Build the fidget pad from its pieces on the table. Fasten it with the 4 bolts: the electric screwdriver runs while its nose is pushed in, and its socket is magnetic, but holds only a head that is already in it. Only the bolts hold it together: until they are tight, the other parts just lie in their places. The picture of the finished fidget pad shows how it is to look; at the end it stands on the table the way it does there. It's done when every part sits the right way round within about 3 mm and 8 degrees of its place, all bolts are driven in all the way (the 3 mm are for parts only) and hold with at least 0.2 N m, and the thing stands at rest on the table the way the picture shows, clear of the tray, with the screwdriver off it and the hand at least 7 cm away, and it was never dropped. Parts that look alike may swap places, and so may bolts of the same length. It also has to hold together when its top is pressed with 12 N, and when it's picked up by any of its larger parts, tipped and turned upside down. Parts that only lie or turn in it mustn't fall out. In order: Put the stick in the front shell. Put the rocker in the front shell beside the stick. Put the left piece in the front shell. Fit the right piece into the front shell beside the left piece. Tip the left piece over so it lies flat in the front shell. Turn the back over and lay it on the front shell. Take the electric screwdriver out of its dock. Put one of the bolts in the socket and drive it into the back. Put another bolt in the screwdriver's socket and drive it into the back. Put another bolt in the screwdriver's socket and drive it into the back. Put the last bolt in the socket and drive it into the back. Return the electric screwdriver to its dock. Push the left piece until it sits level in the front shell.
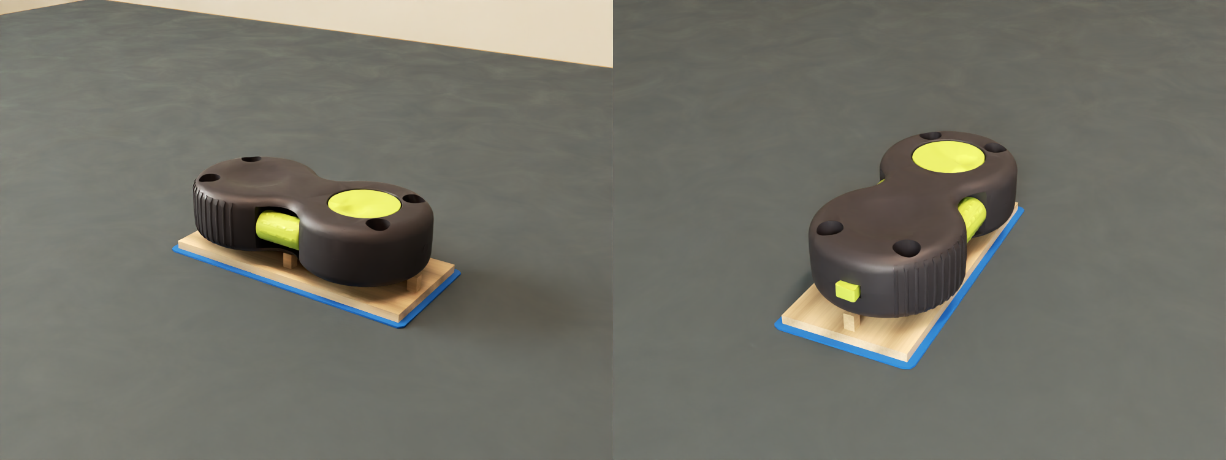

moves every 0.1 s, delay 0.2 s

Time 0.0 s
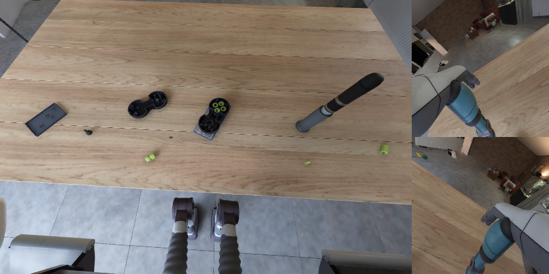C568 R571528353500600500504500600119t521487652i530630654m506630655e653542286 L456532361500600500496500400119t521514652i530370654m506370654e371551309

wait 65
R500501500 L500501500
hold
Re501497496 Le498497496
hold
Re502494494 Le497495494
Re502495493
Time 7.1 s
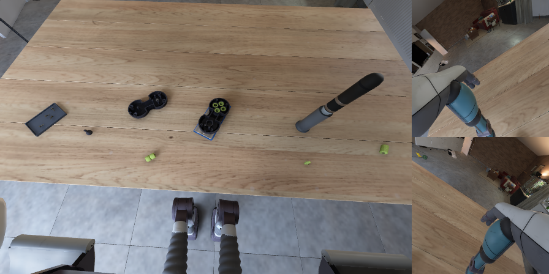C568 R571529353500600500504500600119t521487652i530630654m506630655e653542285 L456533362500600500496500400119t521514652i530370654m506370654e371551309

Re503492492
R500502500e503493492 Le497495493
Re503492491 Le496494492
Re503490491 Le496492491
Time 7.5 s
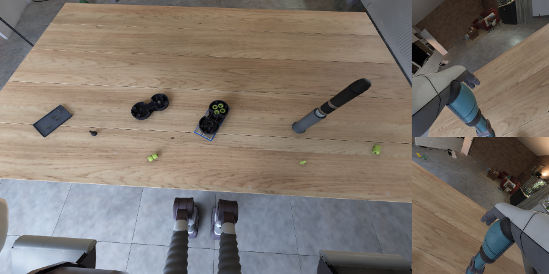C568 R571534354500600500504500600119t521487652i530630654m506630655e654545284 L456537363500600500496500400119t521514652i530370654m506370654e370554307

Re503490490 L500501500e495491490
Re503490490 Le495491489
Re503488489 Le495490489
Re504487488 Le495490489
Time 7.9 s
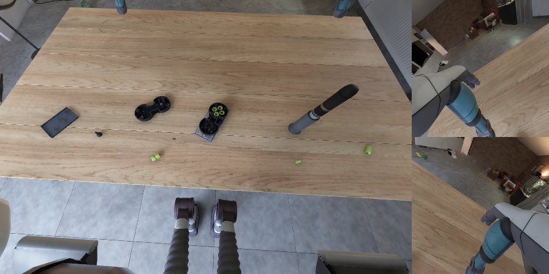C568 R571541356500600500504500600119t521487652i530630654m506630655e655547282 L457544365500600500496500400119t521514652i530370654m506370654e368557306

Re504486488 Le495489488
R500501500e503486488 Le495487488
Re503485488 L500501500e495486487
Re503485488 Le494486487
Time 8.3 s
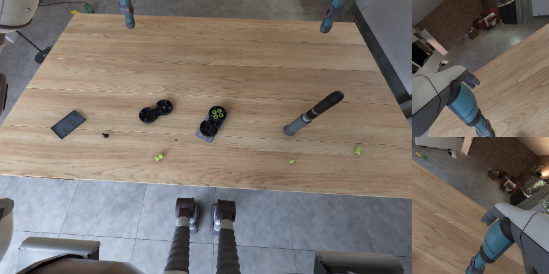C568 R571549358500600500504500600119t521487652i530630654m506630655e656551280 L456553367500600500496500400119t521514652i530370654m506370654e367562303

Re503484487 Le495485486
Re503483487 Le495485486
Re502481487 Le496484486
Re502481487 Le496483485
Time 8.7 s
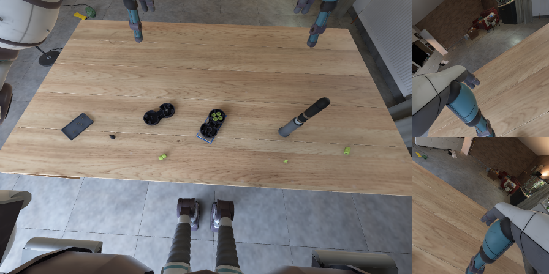C568 R571559360500600500504500600119t521487652i530630654m506630655e658554278 L457563369500600500496500400119t521514652i530370654m506370654e365566301

R500501500e501481487 Le496482485
Re501481487 Le496481485
Re501480487 L500501500e497481485
Re500480487 Le497481485
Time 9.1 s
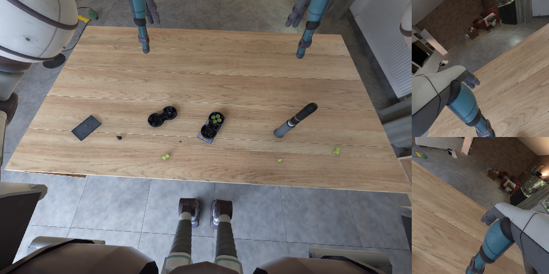C568 R571570364500600500504500600119t521487652i530630654m506630655e659558276 L457574372500600500496500400119t521514652i530370654m506370654e363570298

Re500480487 Le498481485
Re499481488 Le498481486
Re499481489 Le499481487
Re499482490 Le499482488
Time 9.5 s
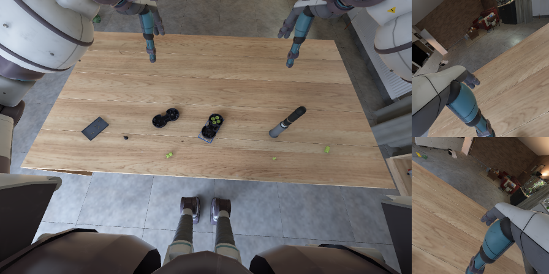C568 R572582369500600500504500600119t521487652i530630654m506630655e659562276 L457586377500600500496500400119t521514652i530370654m506370654e362574297

R500499500e498483490 L500499500e500483488
R500499500e498485491 Le500484489
Re498485492 L500498500e500485490
R500500499e498487493 Le500487491
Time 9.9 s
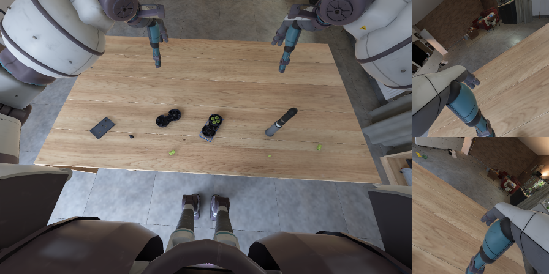C568 R572593375500600500504500600119t521487652i530630654m506630655e659565278 L457597383500600500496500400119t521514652i530370654m506370654e362577298

R500498500e498488493 L500498500e501488492
Re498490494 Le501489493
R500498500
Re498493496 L500499500e501493495
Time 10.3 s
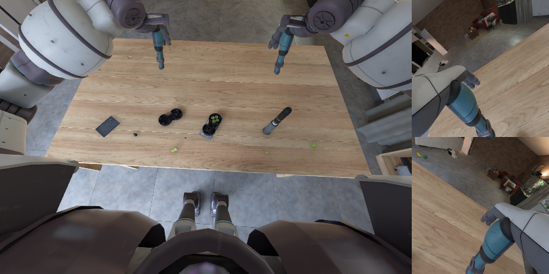C568 R572600380500600499504500600119t521487652i530630654m506630655e658567280 L457604389500600500496500400119t521514652i530370654m506370654e363579300

hold
R500493501 L500493501
hold
hold
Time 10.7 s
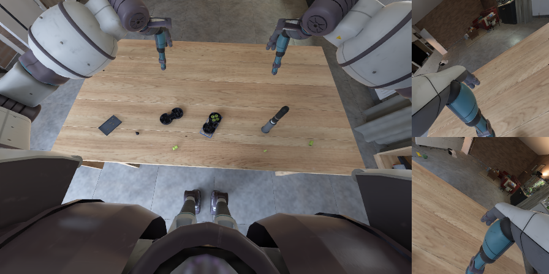C568 R572603384500600500504500600119t521487652i530630654m506630655e658567282 L458606393500600500496500400119t521514652i530370654m506370654e363579302

R500496501
hold
hold
hold
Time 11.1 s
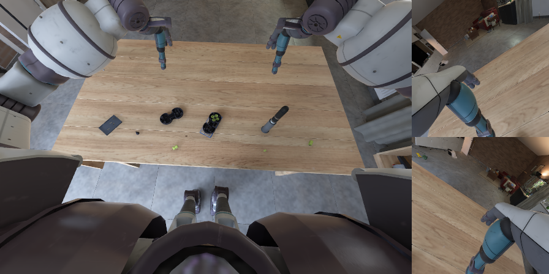C568 R572603384500600500504500600119t521487652i530630654m506630654e658567282 L458607392500600500496500400119t521514652i530370654m506370654e363579302

hold
B493501499
B480502496
B464504493
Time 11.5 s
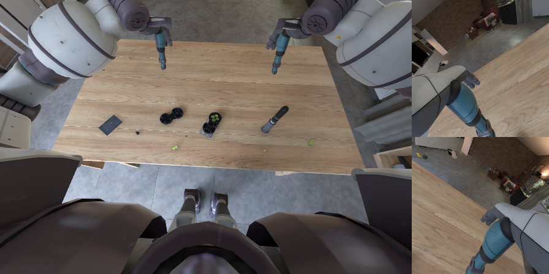C568 R572604384500600500504500600119t521487652i530630654m506630654e658567282 L458607392500600500496500400119t521514652i530370654m506370654e363579302

L499495494 B451505491
B444506491
B445506491
B453505492
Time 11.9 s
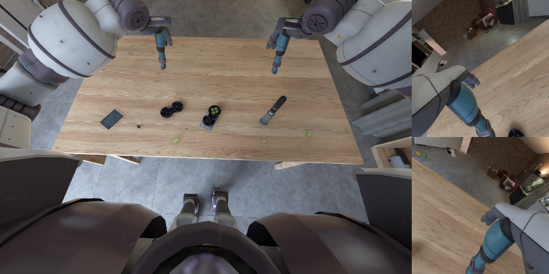C568 R572604384500600499504501600119t521487652i530630654m506630654e658567285 L458607392500600500496500400119t521514652i530370654m506370654e363579304

B467503494
B484502497
hold
hold
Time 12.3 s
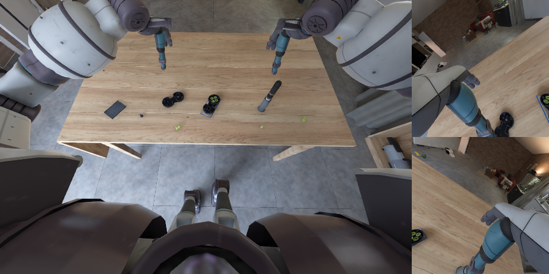C568 R572603384500600500504500600119t521486652i530630654m506630655e658568285 L458606393500600501496501400119t521514652i530370654m506370654e364580305

hold
R500499500
hold
hold
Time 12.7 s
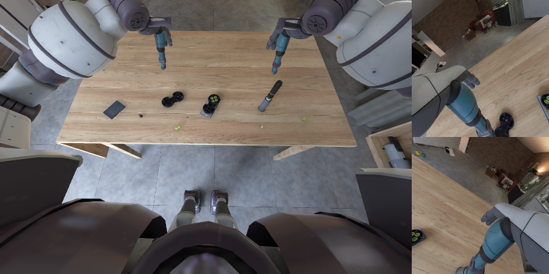C568 R572604383500600499504501600119t521486652i530630654m506630654e658567281 L458607392500600500496500400119t521514652i530370654m506370654e363579301

hold
hold
hold
hold
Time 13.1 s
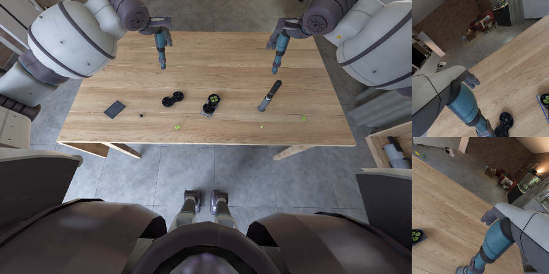C568 R572603384500600500504500600119t521486652i530630654m506630654e658567283 L458607393500600500496500400119t521514652i530370654m506370654e363579302

L500499499
R500500499 L500500499
hold
hold
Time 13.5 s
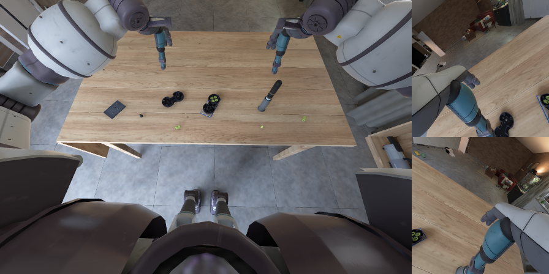C568 R572603384500600500504500600119t521486652i530630654m506630654e658567283 L458607393500600500496500400119t521514652i530370654m506370654e363579302

hold
hold
hold
hold
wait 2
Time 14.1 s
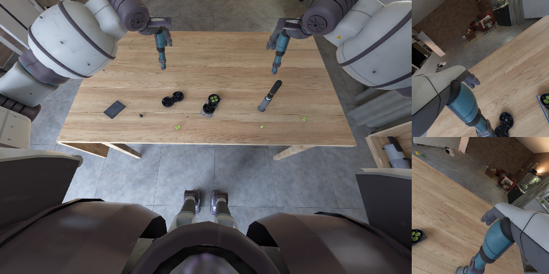C568 R572603384500600500504500600119t521486652i530630654m506630654e658567282 L458607393500600500496500400119t521514652i530370654m506370654e363579302

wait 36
Li498500500m500515500
Li495500500m500547489
Li493500499m502568461
Li494500499m503555442
Lm503526453
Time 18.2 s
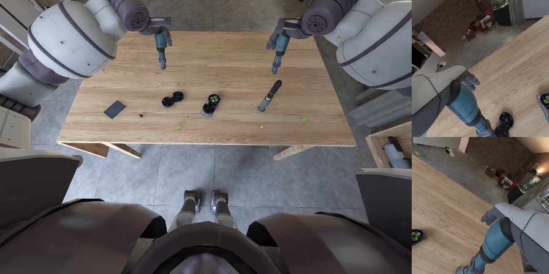C568 R572603384500600500504500600119t521486652i530630654m506630654e658567282 L458607393500600500496500400112t521514652i528371653m506391653e363579302

hold
hold
hold
Lm500500499
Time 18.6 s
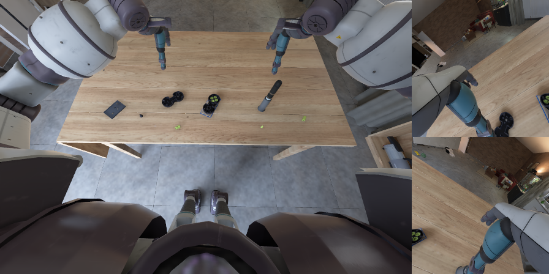C568 R572603384500600500504500600119t521486652i530630654m506630654e658567282 L458607393500600500496500400085t521514652i522371653m509445595e363579302

Ri499500500m500497500
Ri497500500m500476497
Ri494500500m501443479
Ri493500499m502433451
Rm502454446
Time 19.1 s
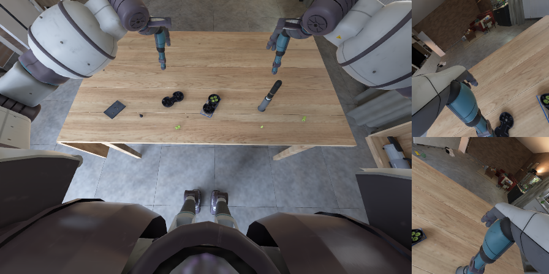C568 R572603384500600500504500600115t521486652i528630653m506613653e658567282 L458607393500600500496500400085t521514652i522371653m509445593e363579302

Rm502482463
hold
Rm500499495
Rm500500498
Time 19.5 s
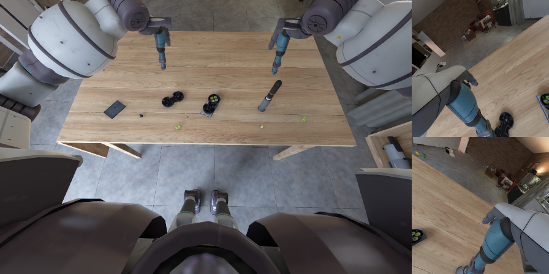C568 R572603384500600500504500600083t521486652i522626654m508555596e658567282 L458607393500600500496500400085t521514652i522371653m509445593e363579302

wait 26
R499501499499500501500
R498504496498499503500
R496508491497498505500
R494512486496498507500e507497488
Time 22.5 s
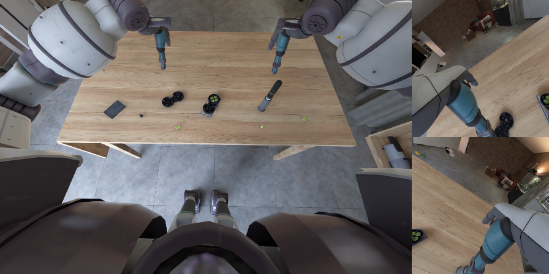C568 R572604384499600499504501600083t521486652i522626654m508554593e658568282 L458607393500600500496500400085t521514652i522371653m509445593e363579302

R492514482495498510500
R490515477493498513500e510495482
R488517472491498516500
R487515469491499518500e513492475
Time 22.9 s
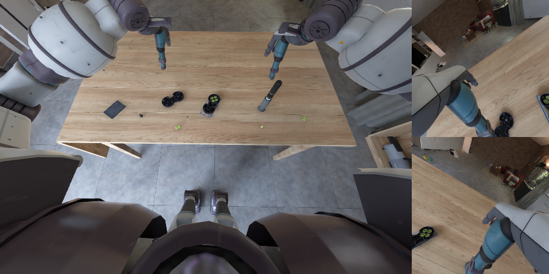C568 R569608379490599494501506600083t521486652i522626654m508554593e660567278 L458607393500600500496500400085t521514652i522371653m509445593e363579302

R486512467490500521500
R486509464489502523500e513488470
R486505464488505525500
R488499465487507527500e513484466
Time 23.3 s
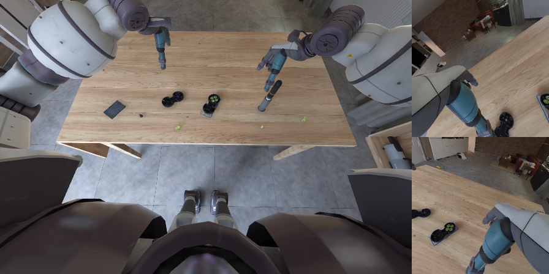C568 R563614365467593481496519598083t521486652i522626654m508554593e665564268 L458607392500600500496500400085t521514652i522371653m509445593e363579302

R490495468487509528500
R494490473487513528500
R498487477487516528500e511478465
R504484484487519528500
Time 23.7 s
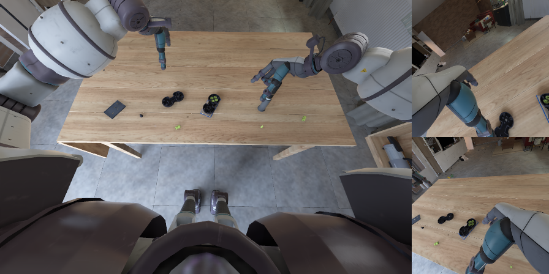C568 R556613351436571471496534594083t521486652i522626654m508554593e670559256 L458607393500600500496500400085t521514652i522371653m509445593e363579302

R511482490487521527500
R517484496487523525500
R524486501487525523500
R530489504488527520500
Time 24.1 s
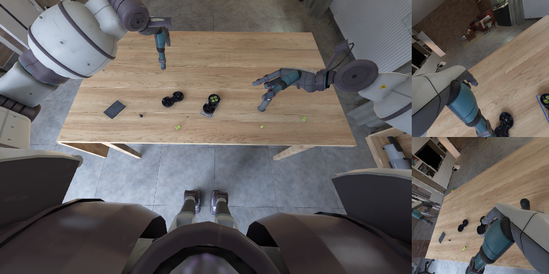C568 R556605344409536481503550586083t521486652i522626654m508554593e674550242 L458607392500600500496500400085t521514652i522371653m509445593e363579302

R535492506489527517500
R539497506489527515500
R541501506490527513500
R542503504491525511500
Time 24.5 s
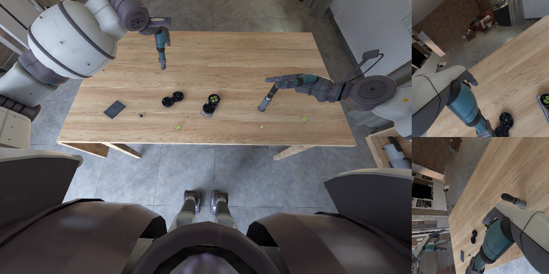C568 R567599347401508513515567573083t521486652i522626654m508554593e676538230 L458607393500600500496500400085t521514652i522371653m509445593e363579302

R541505502491523509500
R539506500492521507500
R534507498493518505500
R529506497495515503500
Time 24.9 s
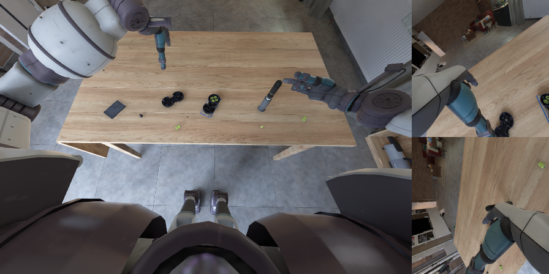C568 R585599351412497547527579555083t521486652i522626654m508554593e676529222 L458607393500600500496500400085t521514652i522371653m509445593e363579302

R523505497495512502500e498487494
R517504497496509501500
R510502499498505501500
hold
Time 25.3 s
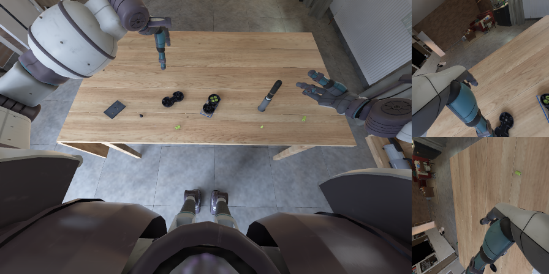C568 R599602350426498567533586540083t521486652i522626654m508554593e675521218 L458607392500600500496500400085t521514652i522371653m509445593e363579302

hold
hold
hold
hold
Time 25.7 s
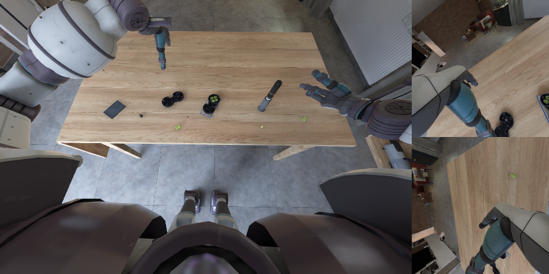C568 R601602350428498569534586538083t521486652i522626654m508554593e675521218 L458607392500600500496500400085t521514652i522371653m509445593e363579302

hold
R501500501500501500500
R502500503500503501500
R503500507499505503500
R505500511499507505500
R508501514498509507500
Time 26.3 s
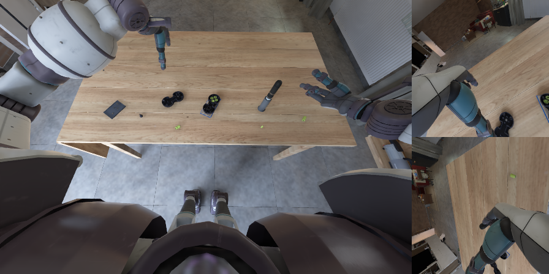C568 R601603351429498571534587537083t521486652i522626654m508554593e675521218 L458607392500600500496500400085t521514652i522371653m509445593e363579302

R510502516498511509500
R512503519497514510500
R514506520496516512500
R516509520495518513500
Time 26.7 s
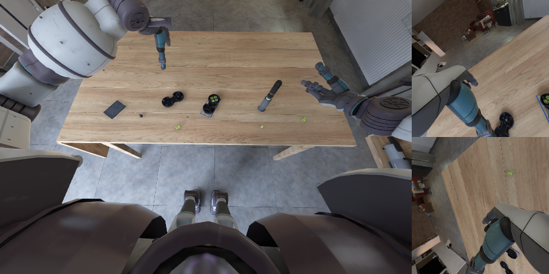C568 R605603358440493580529591530083t521486652i522626654m508554593e675524221 L458607392500600500496500400085t521514652i522371653m509445593e363579302

R516512519494519514500
R516515518492520515500
R516520516490521516500
R515524513488522516500
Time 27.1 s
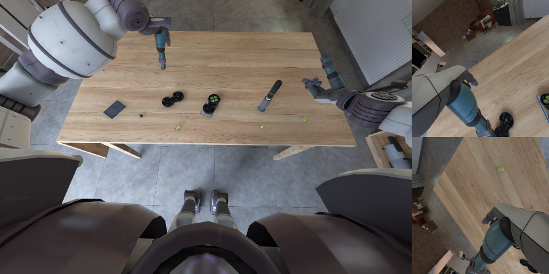C568 R612607366464490593517597517083t521486652i522626654m508554593e676532226 L458607392500600500496500400085t521514652i522371653m509445593e363579302

R512529509487523517500
R509532505485523517500
R506535500483522517500
R503536495481522516500
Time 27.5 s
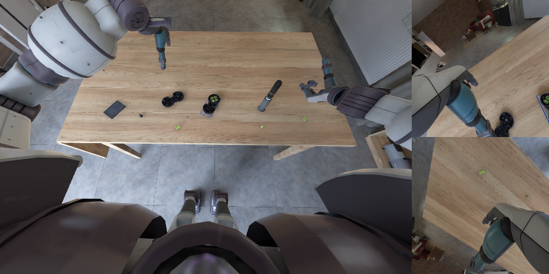C568 R620618372495502600495600497083t521486652i522625654m508554593e676542232 L458607392500600500496500400085t521514652i522371653m509445593e363579302

R499537490480521516500
R493536486479519516500e494530515
R487533483478518516500
R481531479476516516500
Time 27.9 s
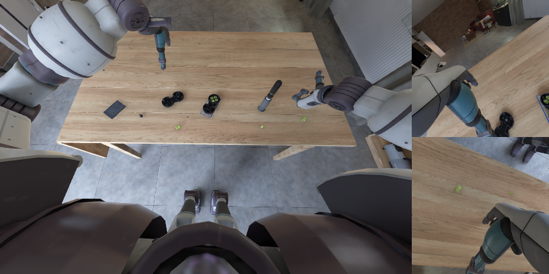C568 R621634368521531593469592477083t521486652i522625654m508554593e674553238 L458607392500600500496500400085t521514652i522371653m509445593e363579302

R477525478477513515500e492527513
R474522475477511515500
R471518474478509514500e491526511
R471512476479508513500
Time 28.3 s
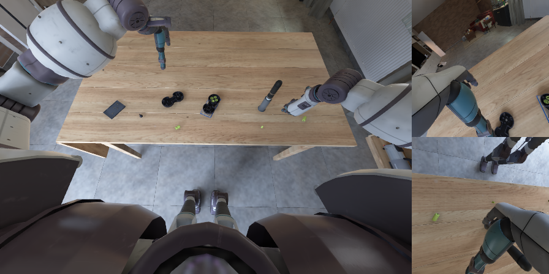C568 R614647358528563572444572459083t521486652i522625654m508554593e671563243 L458607392500600500496500400085t521514652i522371653m509445593e363579302

R470508477480506513500e491523510
R473503479481504512500
R475501480483502511500e492518507
R478499482486501510500
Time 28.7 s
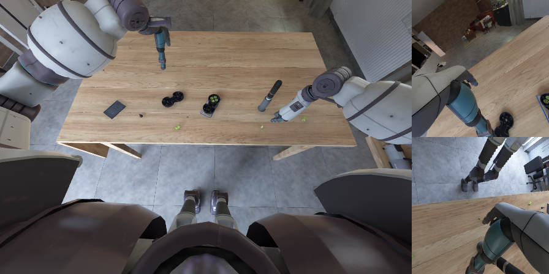C568 R601652347520586548428546448083t521486652i522625654m508554593e668573247 L458607392500600500496500400085t521514652i522371653m509445593e363579302

R484498485489501507500e494513503
R499497491492500503500
R511498495494499500500
R514498498497499498500
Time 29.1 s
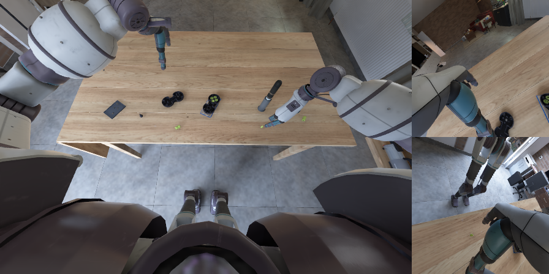C568 R593652339510595531423527442083t521486652i522625654m508554593e665579250 L458607393500600500496500400085t521514652i522371653m509445593e363579302

R508500499e500502499
hold
hold
hold
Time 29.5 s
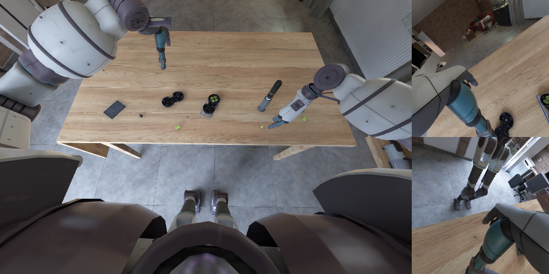C568 R597652338511596527424526440083t521486652i522625654m508554593e665578249 L458607392500600500496500400085t521514652i522371653m509445593e363579302

hold
hold
R500500500
R499500500499500500500t500502501i499498501 L499501500t500498501i500509502
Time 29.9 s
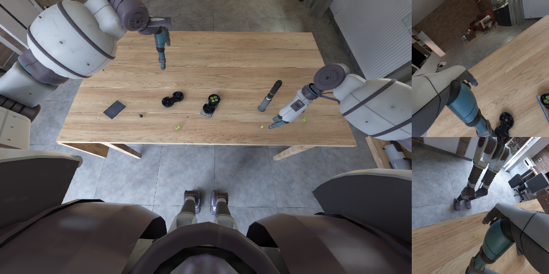C568 R597652338511596527424526440083t521486652i522625654m508554593e665579249 L458607392500600500496500400085t521514652i522371653m509445593e363579302

R497503500498500501500t500505501i500495500 L496504498500501499500t500495501i500513502
R493507500497501502500 L491508495499502497500t500492501i500514501
R486512499494503503500t500506501i500495500 L483515491498503495500t500489501i500511500
R480516500492504504500t500505501i500494500 L475521488498505493500t500488501i500510500
R476522501490505504500i500494500 L469529485497506492500i500510498
